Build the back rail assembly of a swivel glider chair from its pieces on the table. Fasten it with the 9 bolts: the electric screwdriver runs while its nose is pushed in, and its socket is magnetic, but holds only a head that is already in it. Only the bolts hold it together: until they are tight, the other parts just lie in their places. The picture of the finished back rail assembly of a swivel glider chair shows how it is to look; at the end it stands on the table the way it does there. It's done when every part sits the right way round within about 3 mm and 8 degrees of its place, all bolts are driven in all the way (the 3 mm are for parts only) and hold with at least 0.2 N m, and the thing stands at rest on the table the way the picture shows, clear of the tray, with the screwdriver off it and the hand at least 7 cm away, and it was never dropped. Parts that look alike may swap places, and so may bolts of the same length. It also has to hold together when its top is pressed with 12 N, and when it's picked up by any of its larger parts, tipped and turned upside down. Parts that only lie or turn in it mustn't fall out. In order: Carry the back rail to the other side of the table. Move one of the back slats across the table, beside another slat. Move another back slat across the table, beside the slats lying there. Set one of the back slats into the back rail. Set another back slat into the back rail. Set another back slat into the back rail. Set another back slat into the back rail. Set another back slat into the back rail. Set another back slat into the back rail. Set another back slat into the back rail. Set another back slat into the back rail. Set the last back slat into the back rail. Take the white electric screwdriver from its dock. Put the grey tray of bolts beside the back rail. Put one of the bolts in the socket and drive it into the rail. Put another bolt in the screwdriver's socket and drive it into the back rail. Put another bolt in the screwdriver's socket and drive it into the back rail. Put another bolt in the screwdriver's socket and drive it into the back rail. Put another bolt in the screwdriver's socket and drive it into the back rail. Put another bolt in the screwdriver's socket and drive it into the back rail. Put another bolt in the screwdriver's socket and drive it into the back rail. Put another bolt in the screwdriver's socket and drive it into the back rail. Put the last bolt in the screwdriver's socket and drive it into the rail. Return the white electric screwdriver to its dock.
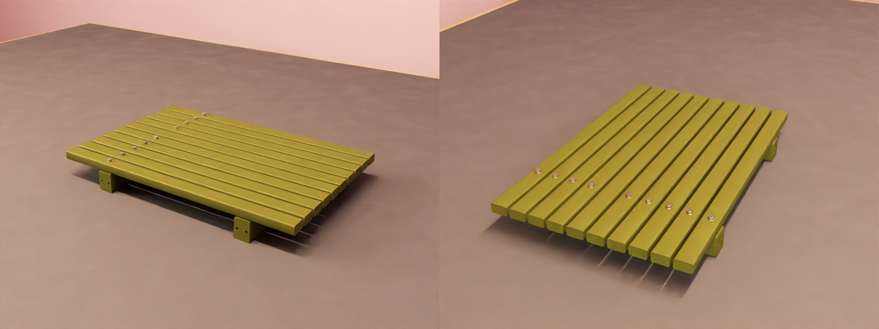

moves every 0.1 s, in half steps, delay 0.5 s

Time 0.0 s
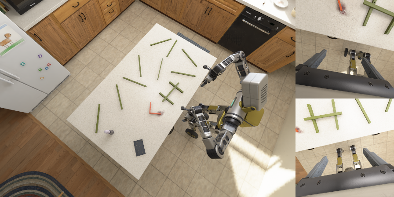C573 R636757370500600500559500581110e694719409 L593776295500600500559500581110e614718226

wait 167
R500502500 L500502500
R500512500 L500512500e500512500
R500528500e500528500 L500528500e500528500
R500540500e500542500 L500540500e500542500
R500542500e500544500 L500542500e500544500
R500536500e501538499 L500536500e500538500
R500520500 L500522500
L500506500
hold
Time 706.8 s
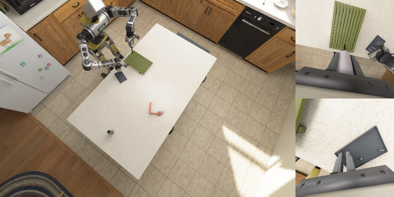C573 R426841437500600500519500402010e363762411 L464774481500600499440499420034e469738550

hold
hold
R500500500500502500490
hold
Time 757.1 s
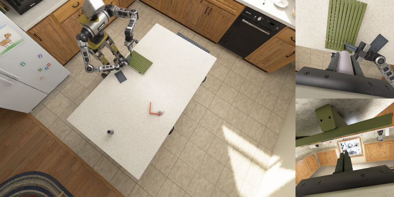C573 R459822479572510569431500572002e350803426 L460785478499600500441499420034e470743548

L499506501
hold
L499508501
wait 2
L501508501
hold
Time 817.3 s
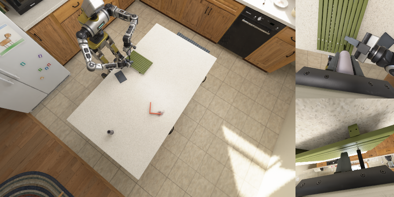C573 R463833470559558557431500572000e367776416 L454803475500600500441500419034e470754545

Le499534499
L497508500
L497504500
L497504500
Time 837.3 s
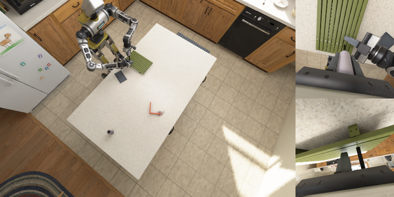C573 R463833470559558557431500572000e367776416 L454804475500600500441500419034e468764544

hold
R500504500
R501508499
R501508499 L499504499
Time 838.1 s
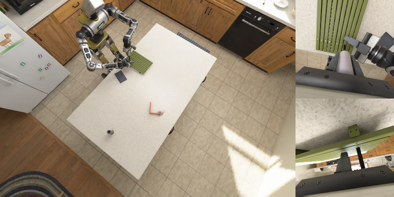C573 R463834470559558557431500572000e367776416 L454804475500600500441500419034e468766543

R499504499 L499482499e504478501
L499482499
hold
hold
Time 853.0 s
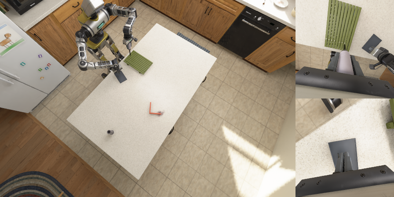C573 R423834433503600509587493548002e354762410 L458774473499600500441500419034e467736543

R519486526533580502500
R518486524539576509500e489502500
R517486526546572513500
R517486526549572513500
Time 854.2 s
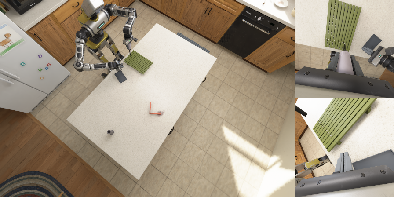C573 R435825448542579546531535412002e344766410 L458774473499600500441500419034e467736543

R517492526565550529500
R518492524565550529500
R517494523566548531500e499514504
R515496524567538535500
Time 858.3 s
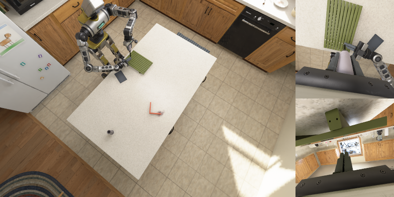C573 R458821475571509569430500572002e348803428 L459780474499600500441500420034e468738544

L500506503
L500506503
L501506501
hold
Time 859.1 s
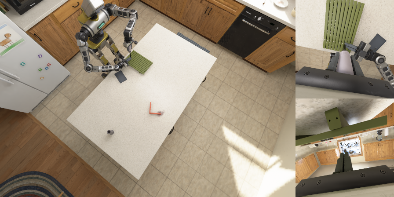C573 R458821475571509569430500572002e348803428 L458785475499600500441499420034e469741545

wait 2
L500502500
L500506500
L500508500
hold
L501506501
hold
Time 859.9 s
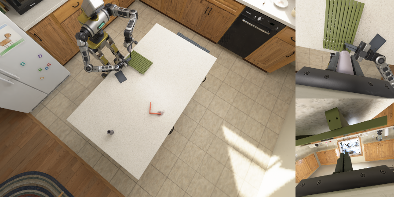C573 R458821475571509569430500572002e348803428 L458785475499600500441499420034e469742545

L500508500
hold
hold
R500494500501500499500 L500508503
hold
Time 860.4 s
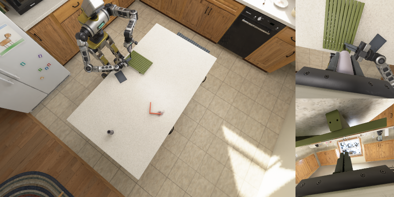C573 R458822475571510569430500572002e348803428 L458786475499600500441499420034e469742545

R500496500
L500506500
hold
hold
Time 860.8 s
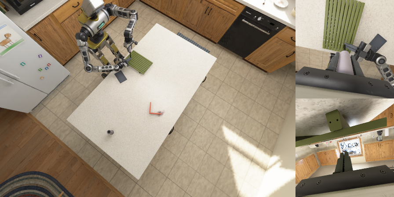C573 R458822475571510569430500572002e348803428 L458786475499600500441499420034e469742545

hold
hold
hold
hold
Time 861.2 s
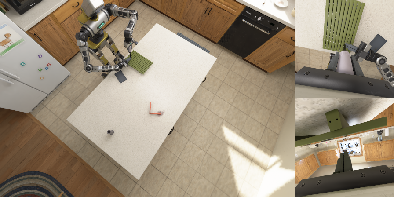C573 R458822475571510569430500572001e348803428 L458786475499600500441499420034e469742545

L500508500
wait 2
L499508501
hold
L500508500
L501508501
hold
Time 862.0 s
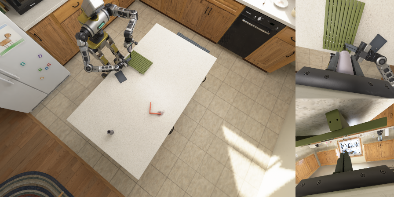C573 R458822475571510569430500572002e348803428 L458787475499600500441499420034e469742545

hold
hold
Le501532496
hold
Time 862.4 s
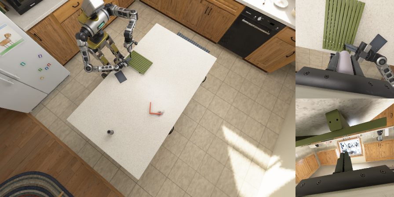C573 R458822475571510569430500572002e348803428 L458787475499600500441499419034e469743545

hold
L494502500
R500500500500500500500 L500498500500500500500
hold
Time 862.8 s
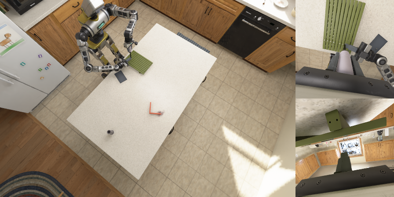C573 R458822475571510569430500572000e348803428 L459787475500600500441500419034e470745545

hold
hold
hold
hold
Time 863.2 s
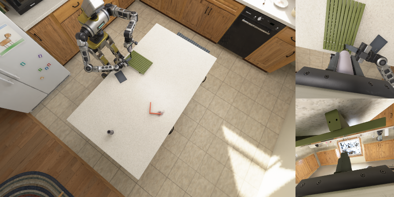C573 R458822475571510569430500572000e348803428 L459786475501600500441500419034e470746545

L500500500
L500494500
R500500500500500500514 L500492500
R500500500500500500512
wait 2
R497502500
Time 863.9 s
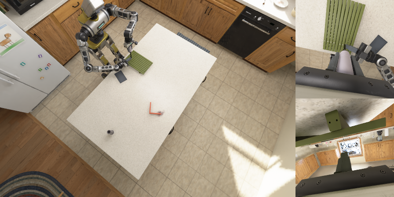C573 R458822475571510569430500572000e348803428 L459787475501600500441500419034e470746545

hold
R492502491499500501500
R481502474496500504500
R481506463489500511500
R501516463476500527500
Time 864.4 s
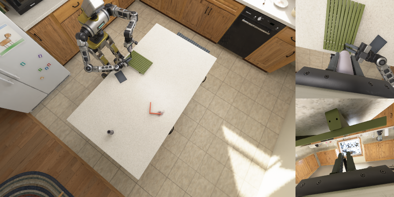C573 R458821475571510569430500572012e348803428 L459786475501600500441500419034e470746545

R517524469467500535500 L493502496
R522526479467500535500 L479508484500500503500
R517526489471500531488 L469518477
R513522493477502525500 L468526478
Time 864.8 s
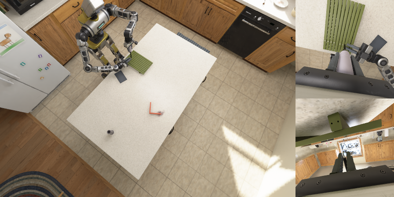C573 R455822473571512569430500572012e346801426 L459786475501600500441500419034e470746545

R509522494484502518500 L479532487
R504522499 L492532494
R503518503 L499530499
L499524501
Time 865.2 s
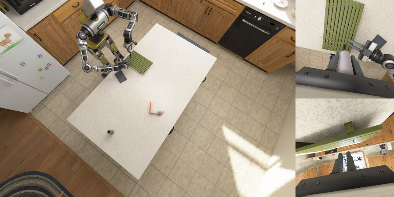C573 R458827466565542564430500571012e353787417 L457787473500600500441500419034e469746543

R500500500 L501514501
L500506500
hold
L500498500
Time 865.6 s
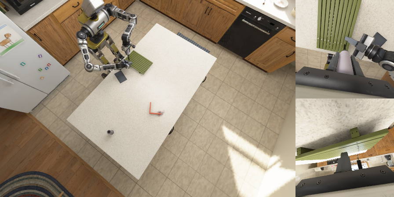C573 R460832465559557557431499572000e360780416 L453794470500600500441500419034e467750540

hold
hold
hold
hold
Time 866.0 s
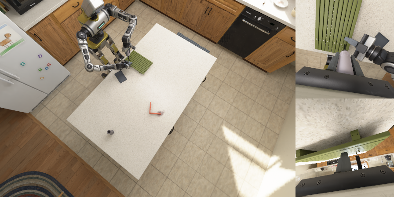C573 R460833465559557557431499572000e360781416 L452798470500600500441499419034e468752540

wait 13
L497498503
L490500507
L489500508
L496500504
L500500500
L500502500
L499504501
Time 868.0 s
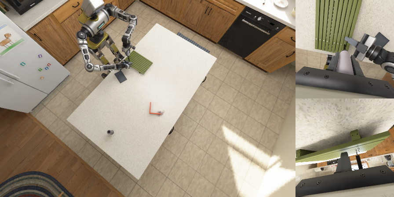C573 R460833465559557557431499572000e360781416 L452798470500600500441499419034e468752540

L497508500
L499506499
hold
hold
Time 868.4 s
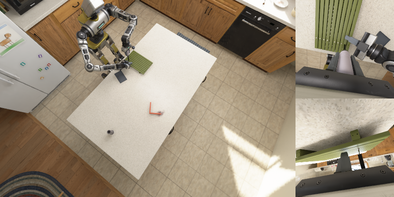C573 R460833465559557557431499572000e360781416 L451798471500600500441499419034e468752541

hold
hold
hold
L500500500
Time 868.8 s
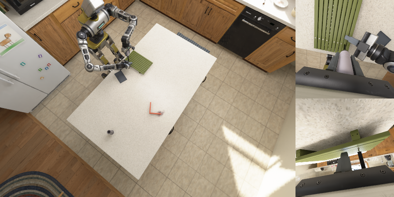C573 R460833465559557557431499572000e360781416 L451800471500600500441499419034e468753541

L499500499
hold
hold
hold
hold
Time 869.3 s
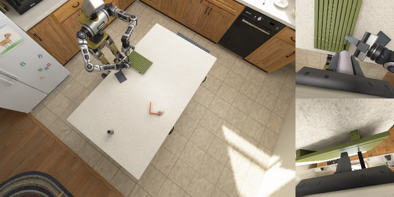C573 R460833465559557557431499572000e360781416 L451800471500600500441499419034e468753541

hold
L500502500
L500506500
L500506500
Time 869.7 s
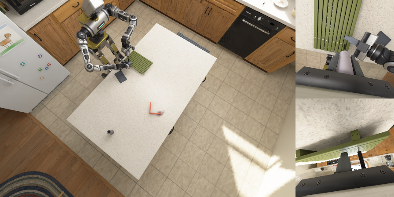C573 R460833465559557557431499572000e360781416 L451800471500600500441499419034e468753541

L500504500
L500504500
L500504500
L500506500
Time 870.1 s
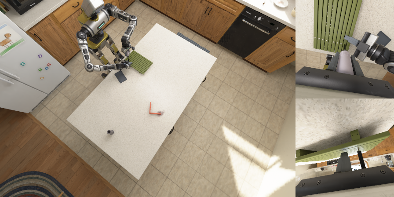C573 R460833465559557557431499572000e360781416 L451801471500600500441499419034e468754541

L500508500
L500510500
hold
L501508501
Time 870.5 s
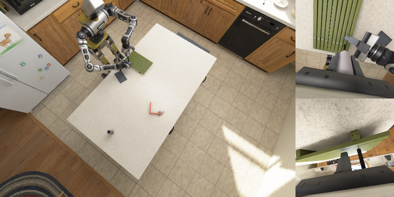C573 R460833466559557557431499572000e360781416 L451802471499600500441500419034e468754541

L501508501
L500510500
hold
hold
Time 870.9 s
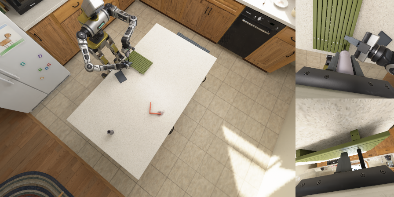C573 R460833466559557557431499572000e360781416 L450802471500600500441500419034e468755541

hold
hold
hold
hold
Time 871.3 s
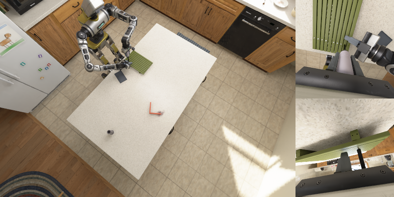C573 R460833466559557557431499572000e360781416 L450803471500600500441499419034e468755541

hold
hold
L500510500
hold
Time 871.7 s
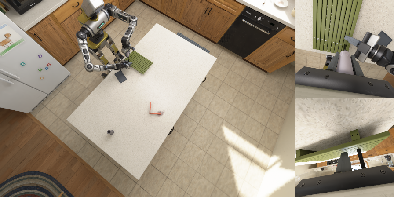C573 R460833466559557557431499572000e360781416 L450803471500600500441500419034e468755541

hold
hold
hold
hold
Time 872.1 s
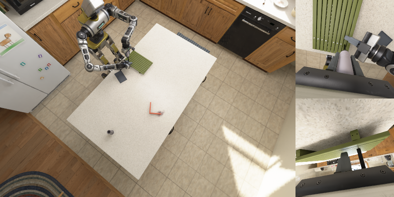C573 R460833466559557557431499572000e360781416 L450803471500600500441500419034e468755541

L500510500
hold
hold
hold
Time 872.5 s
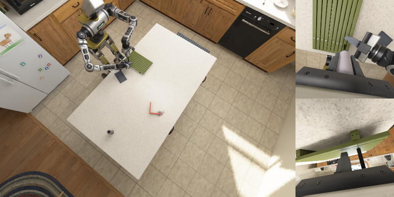C573 R460833466559557557431499572000e360781416 L450803471500600500441500419034e468755541

hold
L500510500
hold
hold
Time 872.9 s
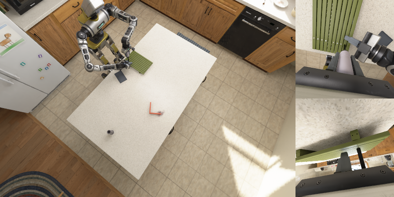C573 R460833466559557557431499572000e360781416 L450803471500600500441500419034e468755541

hold
L500510500
hold
hold
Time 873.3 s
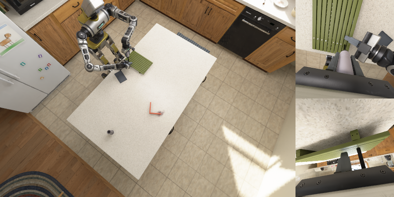C573 R460833466559557557431499572000e360781416 L450803471500600500441500419034e468755541

L500510500
hold
hold
hold
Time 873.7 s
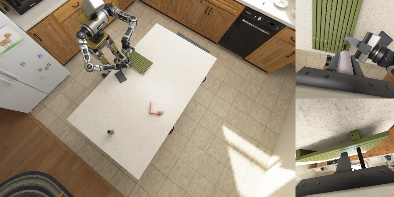C573 R460833466559557557431499572000e360781416 L450804471500600500441500419034e468755541

L500510500
hold
hold
hold
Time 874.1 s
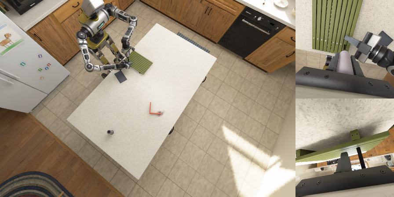C573 R460833466559557557431499572000e360781416 L450804471500600500441500419034e468756541

hold
hold
hold
hold
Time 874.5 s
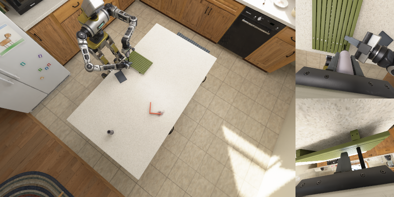C573 R460833466559557557431499572000e360781416 L450804471500600500441500419034e468756541

hold
hold
hold
hold
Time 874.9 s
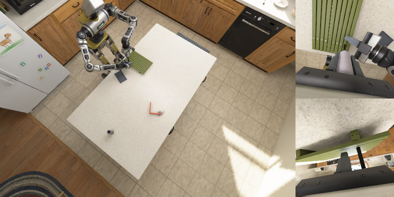C573 R460833466559557557431499572000e360781416 L450804471500600500441500419034e468756541

L501510501
hold
hold
L500508500
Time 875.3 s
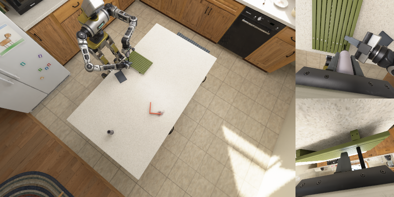C573 R460833466559557557431499572000e360781416 L450804471500600500441500419034e468756541

hold
hold
hold
Le499524499
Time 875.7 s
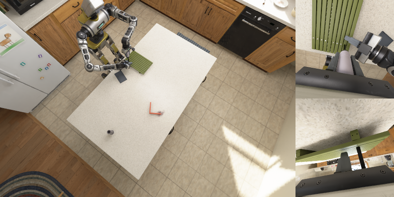C573 R460833466559557557431499572000e360781416 L450804471500600499441499419034e468756541

R500502500
R503508500
R503508500
R501510501 L500504500
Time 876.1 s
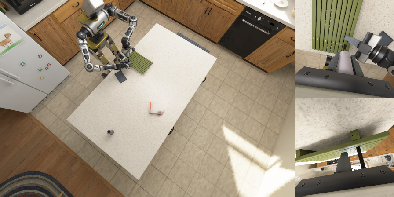C573 R460833466559557557431499572000e360781416 L450804471500600500441499419034e468756541

R501506501 L500498500
L500494500
L500492500
L500486500
